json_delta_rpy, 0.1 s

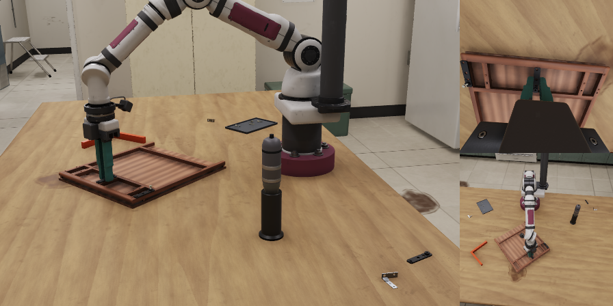R 490 60 792, 1 0 -100, 67 -74 1, 11. Camera 360 1285 1254, -13 -94 -33, -99 14 -2

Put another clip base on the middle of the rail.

{"arm": {"grip": 0.33}}
